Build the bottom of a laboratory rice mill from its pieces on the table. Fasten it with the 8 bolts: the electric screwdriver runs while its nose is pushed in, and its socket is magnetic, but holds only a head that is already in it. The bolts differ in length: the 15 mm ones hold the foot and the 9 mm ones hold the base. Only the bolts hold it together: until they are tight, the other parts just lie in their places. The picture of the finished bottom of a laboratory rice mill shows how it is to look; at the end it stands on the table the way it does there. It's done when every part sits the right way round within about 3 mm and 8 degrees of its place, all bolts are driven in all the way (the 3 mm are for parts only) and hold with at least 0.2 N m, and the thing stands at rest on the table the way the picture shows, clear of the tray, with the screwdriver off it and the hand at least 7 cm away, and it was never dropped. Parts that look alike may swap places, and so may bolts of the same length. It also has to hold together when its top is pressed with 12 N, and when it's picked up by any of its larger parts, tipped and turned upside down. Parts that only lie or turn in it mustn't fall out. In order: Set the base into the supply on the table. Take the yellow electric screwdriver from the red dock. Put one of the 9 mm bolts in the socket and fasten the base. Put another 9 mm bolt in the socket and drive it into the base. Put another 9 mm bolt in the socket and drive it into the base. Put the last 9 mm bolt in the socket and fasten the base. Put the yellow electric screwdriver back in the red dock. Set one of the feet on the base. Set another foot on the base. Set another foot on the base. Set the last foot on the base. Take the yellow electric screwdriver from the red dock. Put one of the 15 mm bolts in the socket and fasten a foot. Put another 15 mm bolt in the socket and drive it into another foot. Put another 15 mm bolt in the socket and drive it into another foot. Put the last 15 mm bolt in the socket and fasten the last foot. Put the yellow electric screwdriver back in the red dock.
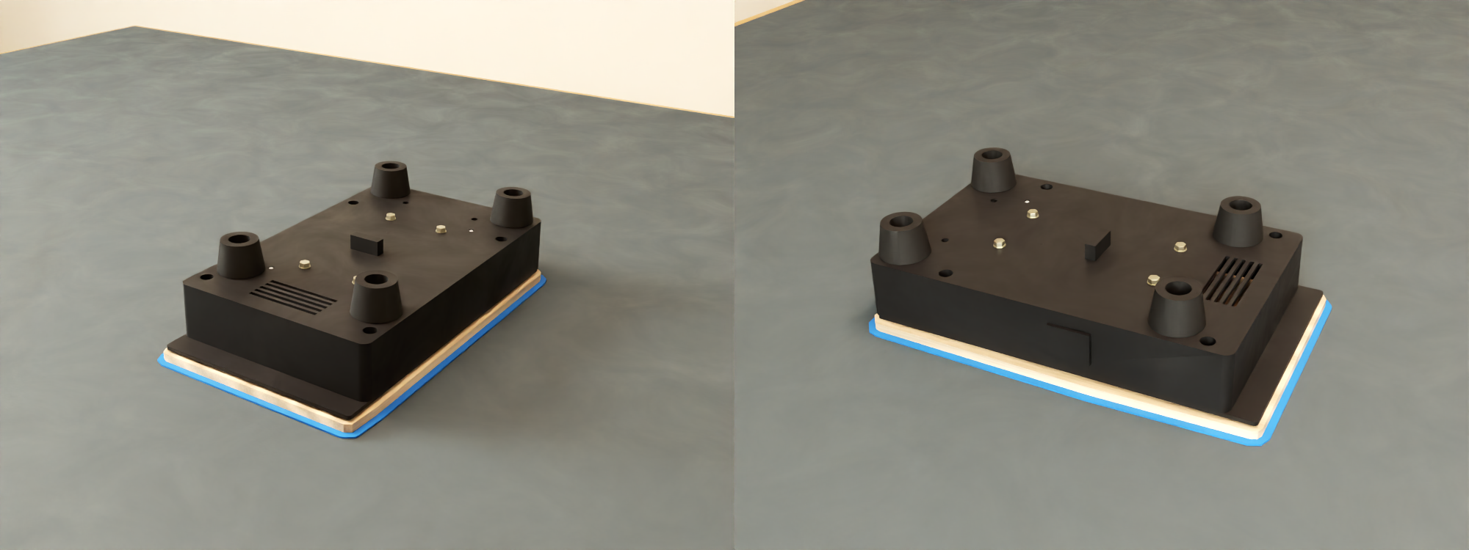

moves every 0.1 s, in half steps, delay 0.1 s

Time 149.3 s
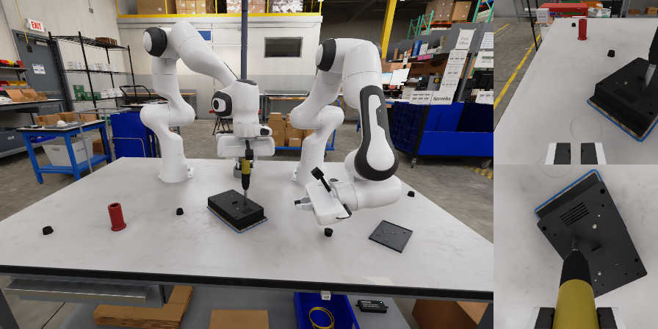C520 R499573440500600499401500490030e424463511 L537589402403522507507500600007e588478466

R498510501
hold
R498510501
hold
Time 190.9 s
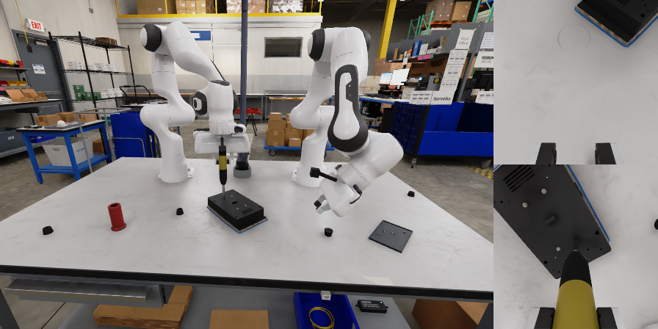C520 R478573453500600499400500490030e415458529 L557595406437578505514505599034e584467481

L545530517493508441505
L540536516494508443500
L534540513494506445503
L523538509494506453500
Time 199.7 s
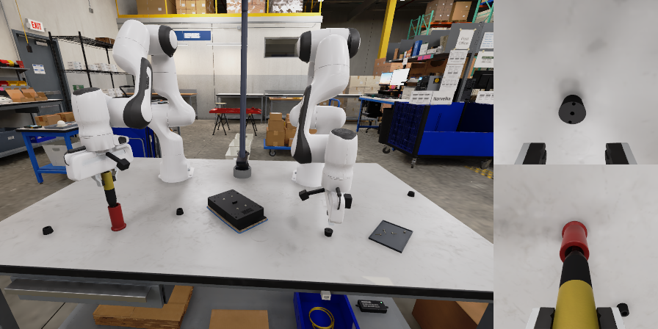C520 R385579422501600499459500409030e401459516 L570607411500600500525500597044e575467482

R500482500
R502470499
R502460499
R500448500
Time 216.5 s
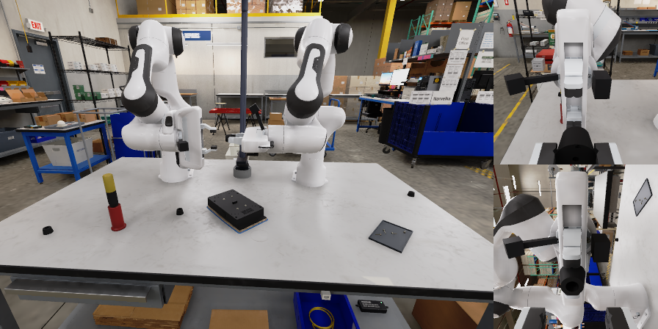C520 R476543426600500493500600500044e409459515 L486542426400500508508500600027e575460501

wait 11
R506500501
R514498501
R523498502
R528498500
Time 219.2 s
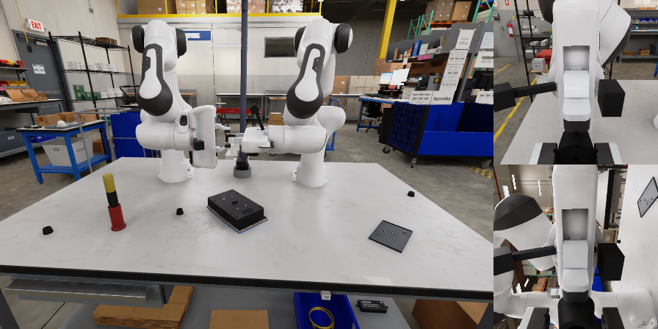C520 R487542426600500493500600500031e412460514 L486542426400500508508500600027e575460501

hold
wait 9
L500500500500500500517
hold
hold
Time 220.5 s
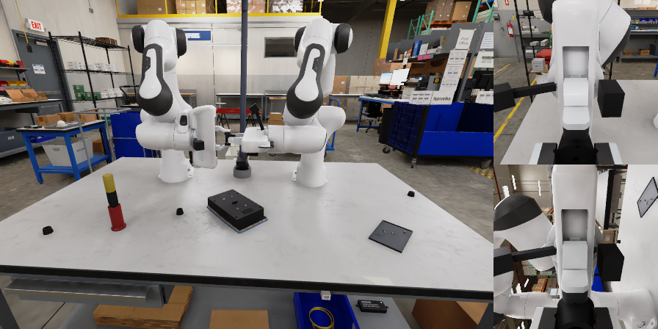C520 R487542426600501493499600500025e412460514 L486542426400500508508500600027e575460501

hold
L502500499
L509498498
L523500496
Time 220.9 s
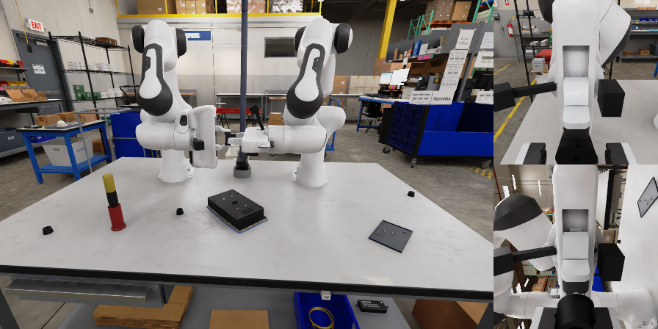C520 R487542426600500493500600500025e412460514 L486542426400500508508500600044e575460501

L536504496
L546510496
L549514496
L541514497
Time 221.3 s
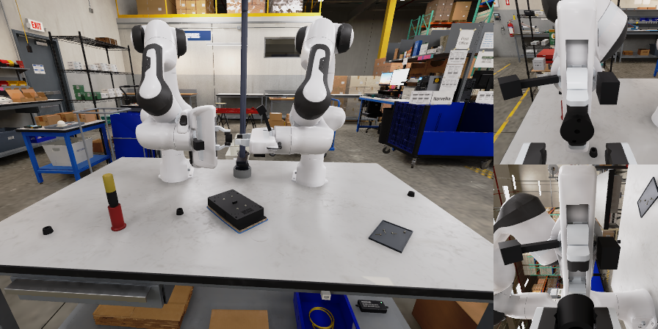C520 R487542426600500493500600500025e412460514 L493543425400500507507500600044e577460501

L529512497
L516508497
L506504498
hold
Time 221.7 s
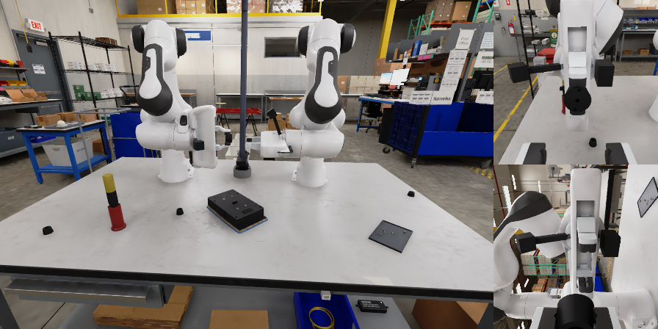C520 R487542426600500493500600500025e412460514 L499545425400500507507500600044e578460500

hold
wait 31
R500502500497500500500 L502500499
R500508503493500504500 L509502495497498500500
R499516508485500510500 L521504491495498497500
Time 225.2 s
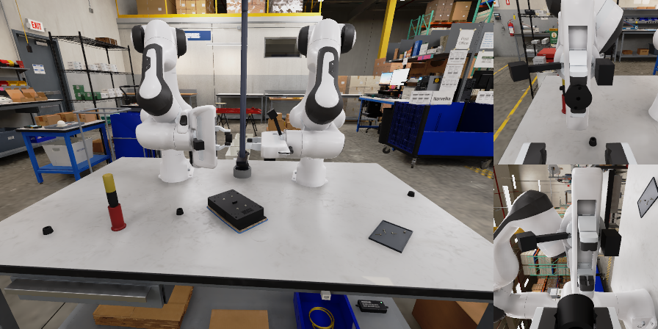C520 R487542426600500493500600499025e412460514 L500545425400500508508500600044e578460500

R502524514473498520500 L540506482491496492500
R502536522459496529500 L558508476487492487500
R503550529445492538500 L575514469484488484500
R502564537436488545500 L586518465482488481500
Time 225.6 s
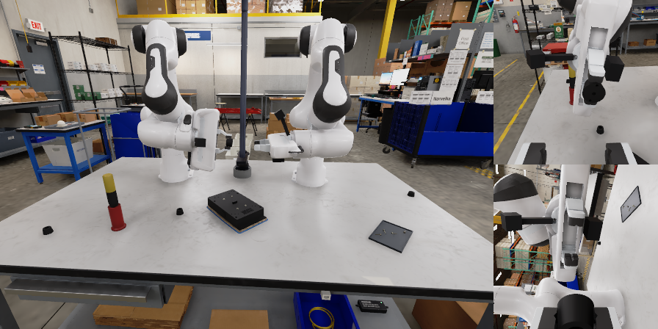C520 R487547429599512493487597479025e411459516 L508547421400505504504506600044e580459501

R503568544432480549500 L596520459479486478500
R501566546432474549500 L598518458478486477500
R501566546434468549500 L602518460481486477500
R501564546438462551500 L606520464482486476500
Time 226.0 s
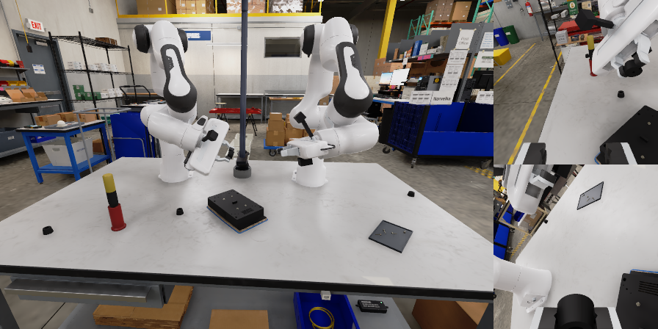C520 R488561437591541493465566434025e411458520 L527551413402519492496521598044e583459504

R500564547441456551500 L607522469482488476500
R500562550443452550500 L604524471484488474500
R500562550447446549500 L603524477484488474500
R500562550453442550500 L600520482485488473500
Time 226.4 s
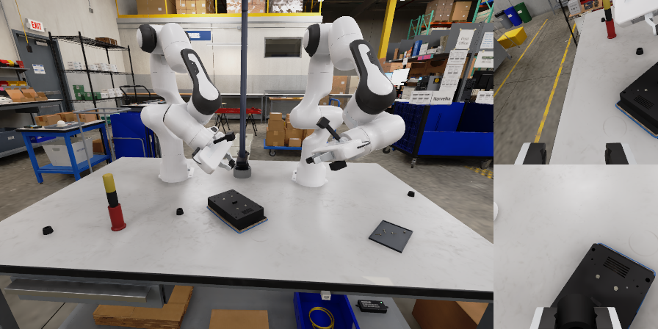C520 R487574447573568494476517404025e415458522 L549556406408534480492534594044e586458505

R497564549458438550500 L603522487488488473500
R496562548463436549500 L605526488490490475500
R496560548469434547500 L606528493491490474500
R497560547475434545500 L601526497491490474500
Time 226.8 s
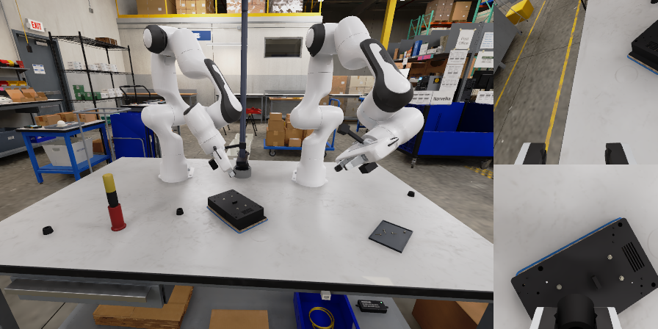C520 R487587457547588497522485404025e421460520 L571560403418548469492545589044e588458506

R496556545480432542500e538512492 L599522504494492474500
R493554545485432541500 L599522509495492473500
R491544539490440535500e535510502 L598522515495492473500
R488538533496452529500 L599522519497492474500
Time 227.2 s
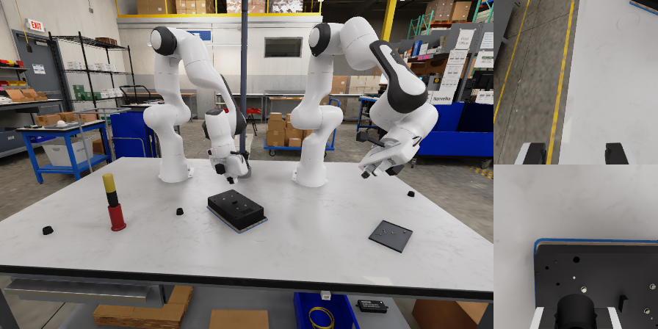C520 R486599466518598498570486430025e429462518 L593566403430560461496551586044e590458506

R492524525499466521500 L603524527498494473500
R494516518499478514500 L603526534501494473500
R498508510499488506500 L603528539502494475500
L599530540502496475500
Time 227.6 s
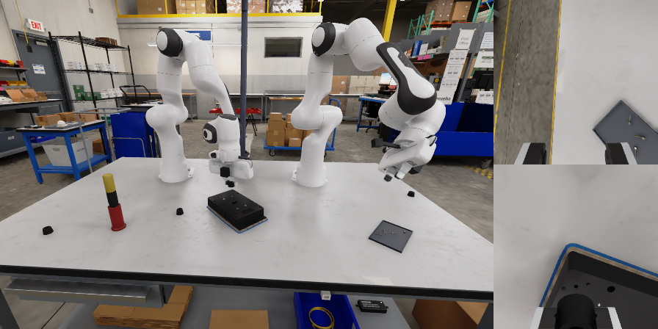C520 R484605472501600499588498452025e433464519 L614571409445572457503553585044e593459507

L597530544504496473500
L595528549507496474500
L596528556509496477500
L595528559509496477500
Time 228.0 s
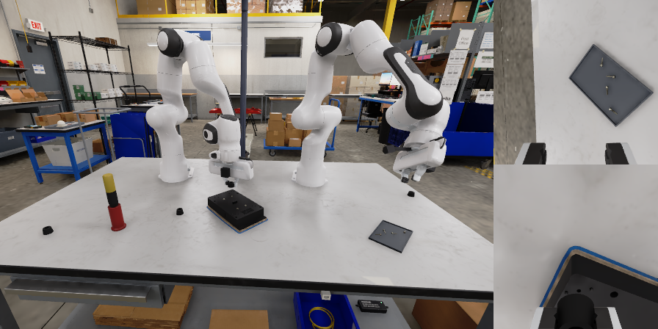C520 R484605472501600499589499454025e434464519 L635576418460581458510549586044e596459507

L592526564511498478500
L587526568511498478500
L582528570512498480500
L577530571513498481500
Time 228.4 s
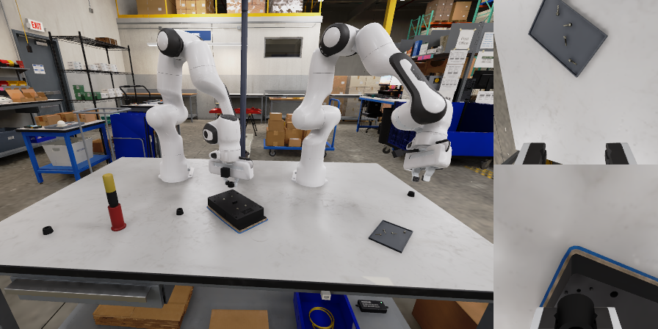C520 R484605472501600499589499454025e434464519 L655582431474589463516541590044e599460506

L574530574514498483500
L573530575516498484500
L567532577518500485500
L561538582518500485500
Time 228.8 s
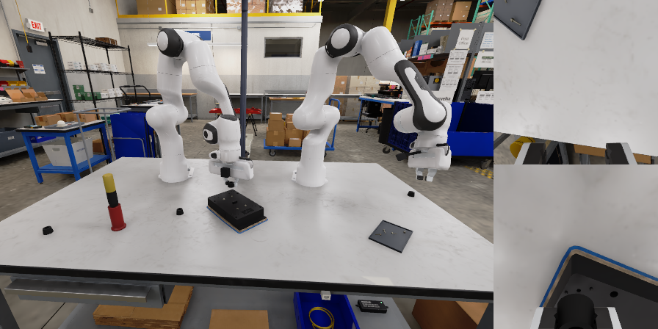C520 R484605472501600499589499454025e434464519 L671588447486595472519530593044e603461504

L557540588518500487500
L556540589518500490500
L549542584519502492500
L541544580519502492500
